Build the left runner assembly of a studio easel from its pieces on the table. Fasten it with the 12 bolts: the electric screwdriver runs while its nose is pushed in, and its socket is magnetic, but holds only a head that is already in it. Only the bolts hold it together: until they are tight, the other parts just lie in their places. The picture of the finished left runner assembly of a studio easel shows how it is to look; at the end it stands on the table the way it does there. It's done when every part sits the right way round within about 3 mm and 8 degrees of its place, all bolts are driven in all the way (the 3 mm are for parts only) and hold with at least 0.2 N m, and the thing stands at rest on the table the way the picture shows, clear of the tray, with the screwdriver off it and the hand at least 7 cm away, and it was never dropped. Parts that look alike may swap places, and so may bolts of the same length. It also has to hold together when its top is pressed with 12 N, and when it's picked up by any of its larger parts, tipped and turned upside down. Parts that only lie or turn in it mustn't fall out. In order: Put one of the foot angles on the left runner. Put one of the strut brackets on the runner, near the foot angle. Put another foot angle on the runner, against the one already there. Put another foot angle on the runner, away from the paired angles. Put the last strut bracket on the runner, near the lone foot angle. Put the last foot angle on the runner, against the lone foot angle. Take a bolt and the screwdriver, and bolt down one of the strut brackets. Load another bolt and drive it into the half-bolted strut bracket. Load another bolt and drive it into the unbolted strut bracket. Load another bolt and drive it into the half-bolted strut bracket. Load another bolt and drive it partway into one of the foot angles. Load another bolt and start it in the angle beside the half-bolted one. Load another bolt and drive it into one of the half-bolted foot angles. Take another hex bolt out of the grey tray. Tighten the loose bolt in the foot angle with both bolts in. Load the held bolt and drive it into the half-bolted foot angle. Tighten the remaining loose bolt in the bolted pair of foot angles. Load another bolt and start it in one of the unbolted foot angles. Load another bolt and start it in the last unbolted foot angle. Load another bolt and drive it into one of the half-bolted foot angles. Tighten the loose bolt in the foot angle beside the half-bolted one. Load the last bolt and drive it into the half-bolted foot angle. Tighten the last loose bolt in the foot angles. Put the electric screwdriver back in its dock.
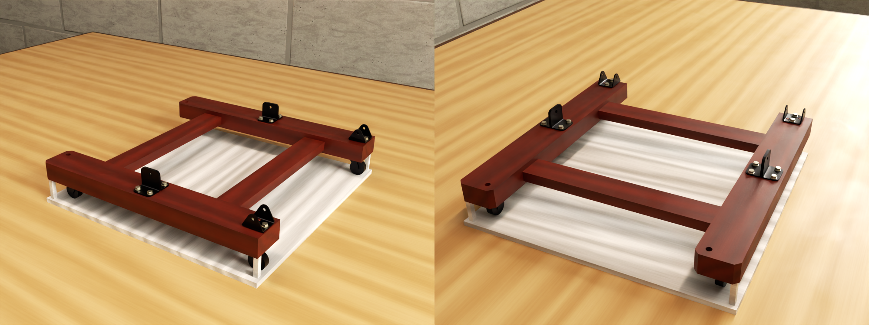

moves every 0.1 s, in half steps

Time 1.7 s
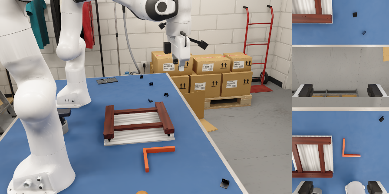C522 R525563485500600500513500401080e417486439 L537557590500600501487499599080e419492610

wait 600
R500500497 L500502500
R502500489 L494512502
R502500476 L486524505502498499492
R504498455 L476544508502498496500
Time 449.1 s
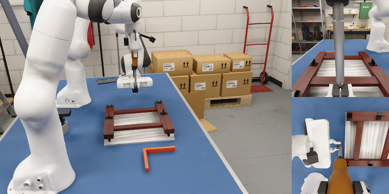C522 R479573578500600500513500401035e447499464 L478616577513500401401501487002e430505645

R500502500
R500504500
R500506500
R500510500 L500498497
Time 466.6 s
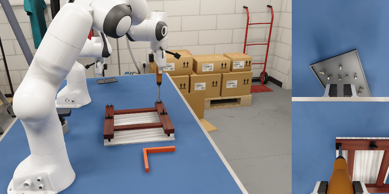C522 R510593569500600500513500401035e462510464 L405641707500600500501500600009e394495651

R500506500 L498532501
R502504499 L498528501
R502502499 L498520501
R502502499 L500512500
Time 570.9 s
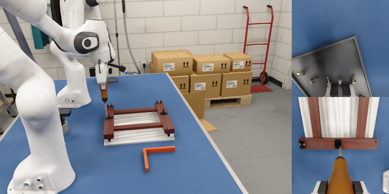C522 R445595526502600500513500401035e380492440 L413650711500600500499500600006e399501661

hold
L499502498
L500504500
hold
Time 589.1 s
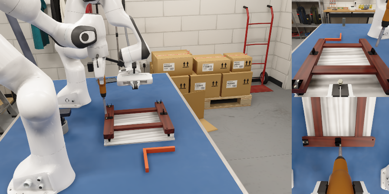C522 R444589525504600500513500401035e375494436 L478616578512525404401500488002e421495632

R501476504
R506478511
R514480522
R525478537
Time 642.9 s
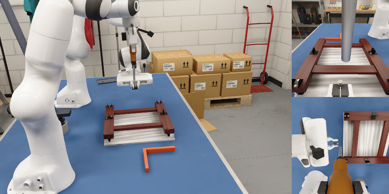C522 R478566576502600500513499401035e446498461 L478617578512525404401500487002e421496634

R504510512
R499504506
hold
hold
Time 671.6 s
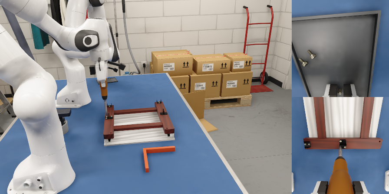C522 R445595531503600498513498401035e379493445 L410650707500600500528500404009e407501657

hold
hold
hold
hold
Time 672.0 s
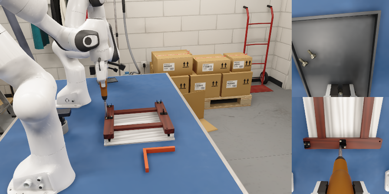C522 R444595531503600498513498401035e379493445 L410650707500600500528500404006e407501657

hold
L501500502
L503500500
L506500501
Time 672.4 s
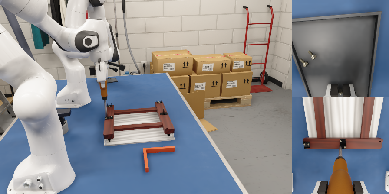C522 R444595531503600499513498401035e379493445 L411650707500600500528500404006e407501657

L508500504
L508500504
L508500504
L510500503
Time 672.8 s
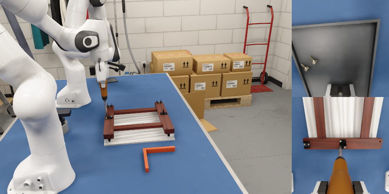C522 R444595531503600499513498401035e379493445 L412650708500600500528500404006e408501657

L510500503
L510500503
L510500503
L508500501
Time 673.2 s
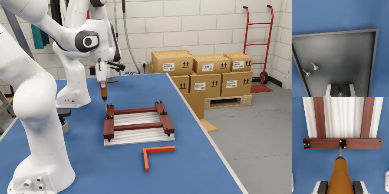C522 R444595531503600499513498401035e379493445 L414650709500600500528500404006e409502657

L507500502
L506500501
L503500500
L500500500500500500514
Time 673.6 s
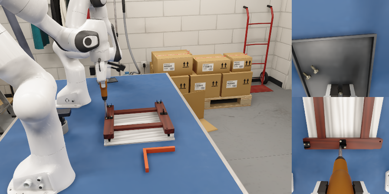C522 R444595531503600499513498401035e379493445 L415650709500600500528500404006e410502657

L500500500500500500503
L500500500
L497500500
L494500499
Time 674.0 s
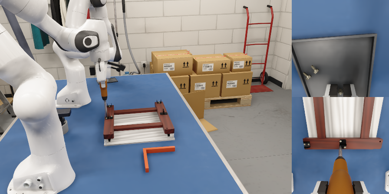C522 R444595531503600499513498401035e379493445 L415650709499600500528500404008e410502657

L492500499
L490500497
L489500496
L490500497
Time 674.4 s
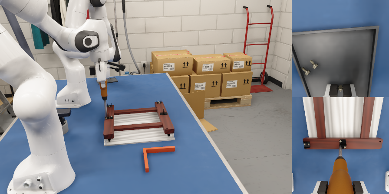C522 R444595531503600499513498401035e379493445 L413650708500600500528500404008e409501657

L490500497
L492500496
L490500497
L492500499
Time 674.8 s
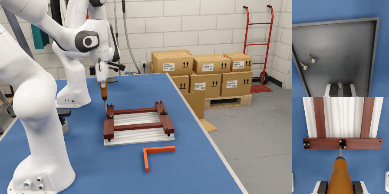C522 R444595531503600499513498401035e379493445 L411650708500600500528500404008e408501657

L494500499
hold
L499502498
hold
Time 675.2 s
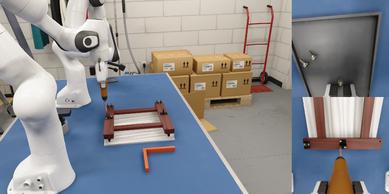C522 R444595531503600499513498401035e379493445 L411650707500600500528500404008e408501657

L500504500
L500504500
L500504500
R500498500
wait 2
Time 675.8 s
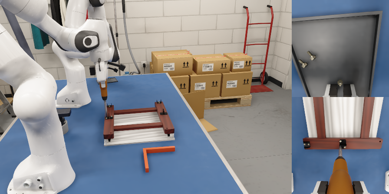C522 R444595531503600499513498401035e379493445 L411650707500600500528500404008e407501658

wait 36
R500500500
R500504500 L500502500
R499508498 L500500500
R500508497 L500498500
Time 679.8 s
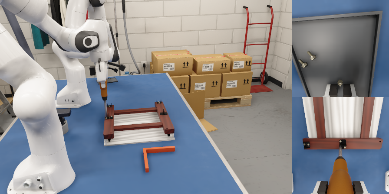C522 R444596531503600498513498401035e379493445 L411650707500600500528500404008e408501657

hold
R500506500
L500500500500500500492
hold
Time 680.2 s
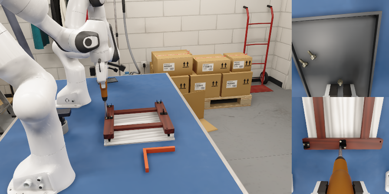C522 R445596531503600498513498401035e380493445 L411650707500600500528500404008e408501657

hold
R500508500
hold
hold
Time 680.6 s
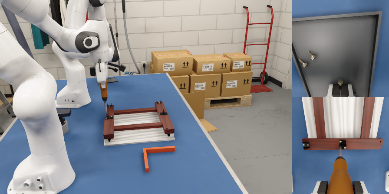C522 R445596531503600498513498401035e380493445 L411650707500600500528500404002e408501657

hold
R499506498
hold
L502496499
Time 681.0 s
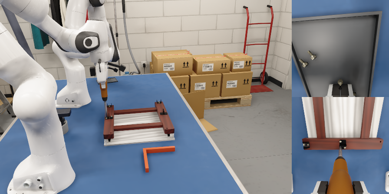C522 R445596531503600498513498401035e380493445 L411650707500600500528500404002e408501657

R500506500 L503488498
L510478493497504500500
L521468485493508498500
L537466475490512497500
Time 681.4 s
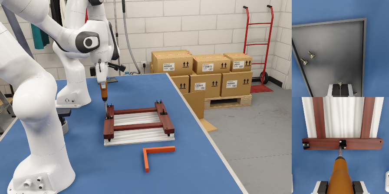C522 R445596531503600498513498401035e380493445 L413646706500600498525498403002e407498652

L551470465486518498500
L561476458482524496500
L564478455481524494500
R500506500 L566482454481524494500
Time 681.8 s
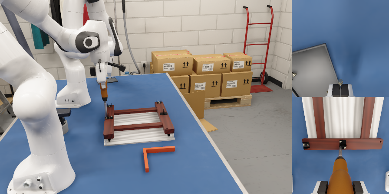C522 R445596531503600498513498401035e380493445 L423641698501599488512488401002e406494644

R500508500 L567486453481524491500
L569488452480526490500
R497506500 L568488450480524490500
R499506498 L569486452482524489500
